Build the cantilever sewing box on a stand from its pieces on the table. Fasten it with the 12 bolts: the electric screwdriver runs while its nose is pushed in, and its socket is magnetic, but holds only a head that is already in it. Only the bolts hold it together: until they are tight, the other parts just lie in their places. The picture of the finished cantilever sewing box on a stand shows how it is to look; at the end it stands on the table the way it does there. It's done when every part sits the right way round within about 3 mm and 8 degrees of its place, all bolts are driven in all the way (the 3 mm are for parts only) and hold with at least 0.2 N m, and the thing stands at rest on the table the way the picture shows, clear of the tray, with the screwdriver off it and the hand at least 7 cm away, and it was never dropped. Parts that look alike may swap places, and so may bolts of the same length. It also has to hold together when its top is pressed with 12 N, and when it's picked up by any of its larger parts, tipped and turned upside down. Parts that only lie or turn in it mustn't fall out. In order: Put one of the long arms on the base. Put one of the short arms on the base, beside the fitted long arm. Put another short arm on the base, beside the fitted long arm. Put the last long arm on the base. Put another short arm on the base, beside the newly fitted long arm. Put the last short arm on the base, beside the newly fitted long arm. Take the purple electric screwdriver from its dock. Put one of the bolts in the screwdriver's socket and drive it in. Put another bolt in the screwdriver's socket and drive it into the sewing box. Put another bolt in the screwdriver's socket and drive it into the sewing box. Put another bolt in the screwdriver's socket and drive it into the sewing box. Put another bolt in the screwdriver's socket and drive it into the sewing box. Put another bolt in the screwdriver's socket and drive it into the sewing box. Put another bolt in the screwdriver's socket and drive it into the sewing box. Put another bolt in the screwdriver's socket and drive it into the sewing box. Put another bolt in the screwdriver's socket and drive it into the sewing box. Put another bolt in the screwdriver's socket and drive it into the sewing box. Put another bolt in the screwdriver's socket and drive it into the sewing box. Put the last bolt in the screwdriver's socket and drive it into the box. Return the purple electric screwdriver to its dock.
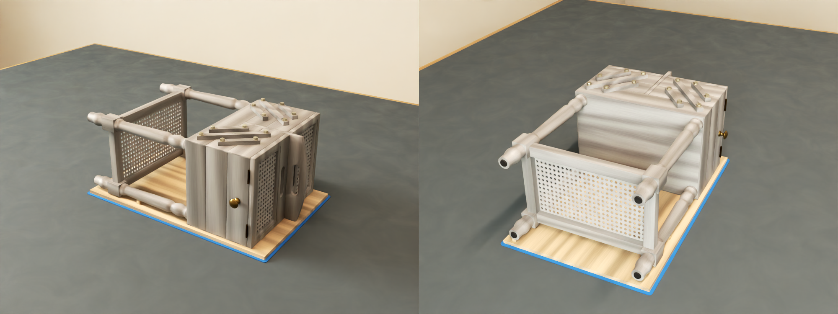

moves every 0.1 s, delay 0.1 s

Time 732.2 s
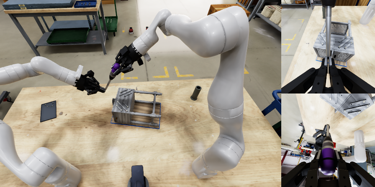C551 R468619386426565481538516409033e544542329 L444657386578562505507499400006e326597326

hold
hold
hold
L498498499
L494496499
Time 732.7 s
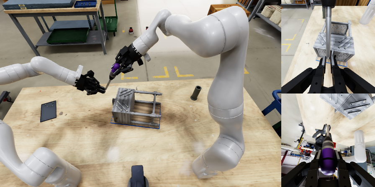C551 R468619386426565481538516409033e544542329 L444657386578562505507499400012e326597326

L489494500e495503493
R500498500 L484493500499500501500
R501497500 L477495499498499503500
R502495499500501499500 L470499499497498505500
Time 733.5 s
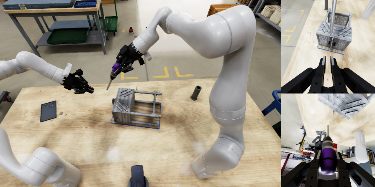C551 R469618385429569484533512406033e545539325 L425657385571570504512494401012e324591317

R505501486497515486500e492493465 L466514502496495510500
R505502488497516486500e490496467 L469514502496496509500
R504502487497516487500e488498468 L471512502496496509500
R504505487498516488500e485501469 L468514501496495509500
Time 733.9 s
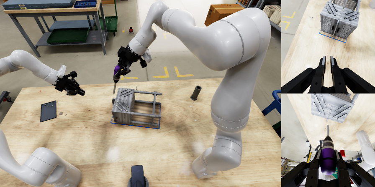C551 R471618380441581495512503401033e542537311 L411663385560580504520490403012e325585313

R503508487498517487500e480504467 L462515501495494511500
R503510488499517488500e478507471 L456518501495493512500
R501511490499512491500 L454517502495493513500
R501509494500508494500e495502490 L452517502495493513500e507490501
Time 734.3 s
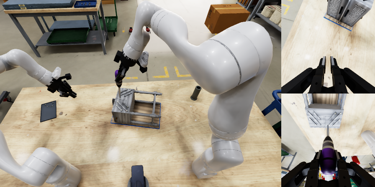C551 R473621374457590505488499401033e535538298 L395669386547588503530487406012e328581312

R502507497 L452516504496493513500
R500504497 L453517503497492514500
R501502500 L455518502497492514500
R500501500 L456519501497492513500e506494506
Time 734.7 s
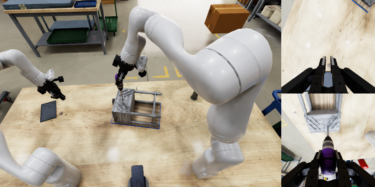C551 R473624372462592508481500402033e534538295 L374677387530595502543488411012e331577313

L456520500498492513500
L458521500498492513500
L462521501499493512500
L469520502499494510500e502503509
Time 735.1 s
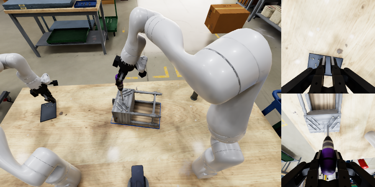C551 R473625372462592508481500402033e533538295 L355685387512599500555493417012e333575315

L477519501499496507500
L486516500500498505500
L494512500
R500499500 L498507501
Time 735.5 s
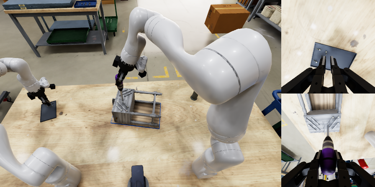C551 R473625372462592508481500402033e533538295 L345693387501600499561498421012e333577319

L500503501
hold
hold
hold
hold
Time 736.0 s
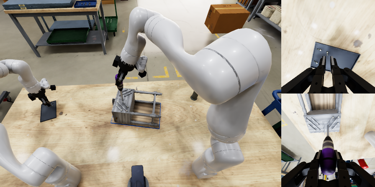C551 R473625372462592508481500402033e533538295 L344695388500600500561499421012e333577319

hold
hold
hold
hold
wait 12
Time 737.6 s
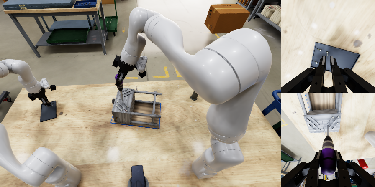C551 R473625372462592508481500402033e533538295 L344695388500600500561500421012e333577319

hold
hold
hold
hold
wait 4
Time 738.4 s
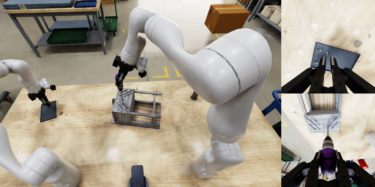C551 R473625372462592508481500402033e533538295 L344695388500600500561500421012e333577319

hold
hold
hold
hold
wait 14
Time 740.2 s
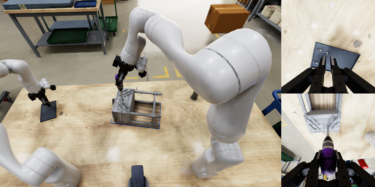C551 R473625372462592508481500402033e533538295 L344695388500600500561500421012e333577319

hold
hold
hold
hold
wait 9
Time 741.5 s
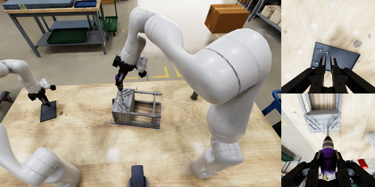C551 R473625372462592508481500402033e533538295 L344695388500600500561500421012e333577319

hold
hold
hold
hold
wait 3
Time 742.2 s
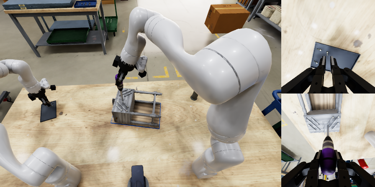C551 R473625372462592508481500402033e533538295 L344695388500600500561500421012e333577319

hold
hold
hold
hold
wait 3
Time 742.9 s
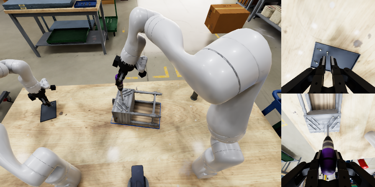C551 R473625372462592508481500402033e533538295 L344695388500600500561500421012e333577319

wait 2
L501501501500500500488
R501501500 L502503502
R501502500 L503505503
R501503500 L503507503
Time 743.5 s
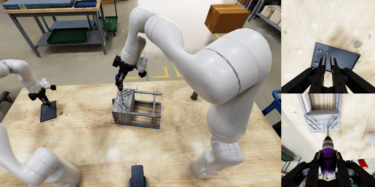C551 R473625372462592508481500402033e533538295 L345695388500600500561500421012e333578320

R501503500 L503507504
R501505500 L503505503
R500504500 L501502502
R500504500
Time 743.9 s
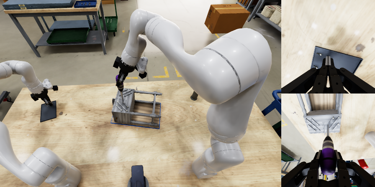C551 R474626372462592508481500402033e533538295 L346698390500600500561500421000e333579322

L500501500
L500502500
L500503500
L500503500
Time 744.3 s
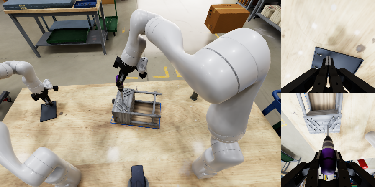C551 R474626373462592507481500402033e533538295 L346698390500600500561500421000e333579322

L500503500
hold
hold
L499501499
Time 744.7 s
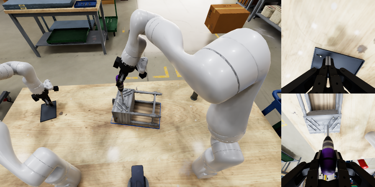C551 R474626373462592507481500402033e533538295 L346699390500600500561500421000e333580323

L498501499
L496502497
L495502496
L494502495
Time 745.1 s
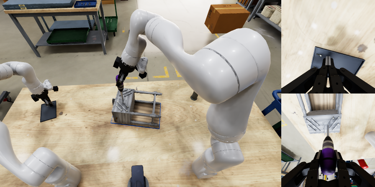C551 R474626373462592507481500402033e533538295 L345699389500600500561500421000e333580322

L495502495
L495502496
L495502496
L495502496
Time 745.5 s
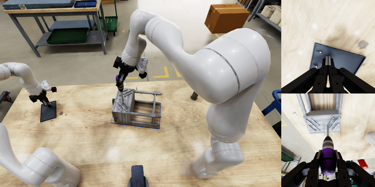C551 R474626373462592507481500402033e533538295 L343699388500600500561500420000e332580320

L495503496
L496503496
L496502496
L495502495
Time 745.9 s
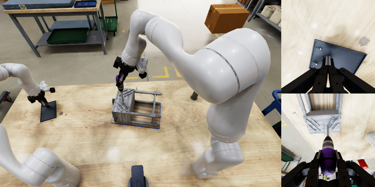C551 R474626373462592507481500402033e533538295 L341700387500600500561500421000e331580319

L496501496
L497498497
L497494498500500500514
L496489498500500500509
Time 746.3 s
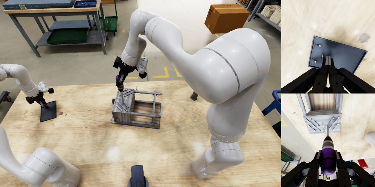C551 R474626373462592507481500402033e533538295 L340699385500600500561499421000e331580317

L496488497
L495491496
L495495497
L497497499
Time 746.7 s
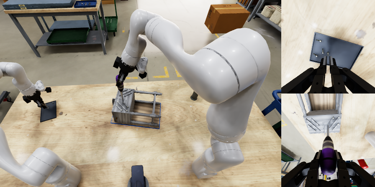C551 R474626373462592507481500402033e533538295 L338695383500600500561499421008e331577315

hold
hold
hold
hold
hold
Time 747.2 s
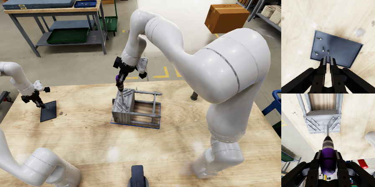C551 R474626372462592507481500402033e533538295 L337694383500600500561499421008e331577314

hold
hold
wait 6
R500500499
R500497499
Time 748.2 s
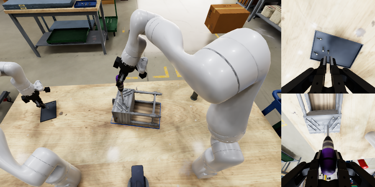C551 R474626372462592507481500402033e533538295 L337695383500600500561499421008e331577314

R500497499
hold
R500500499
R500502499
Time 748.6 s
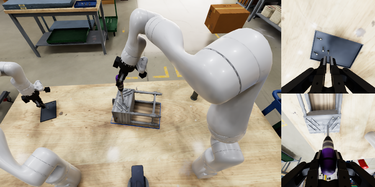C551 R474626372462592508481500402033e534538295 L337695383500600500561499421008e331577314

R499503499
R499503499
hold
hold
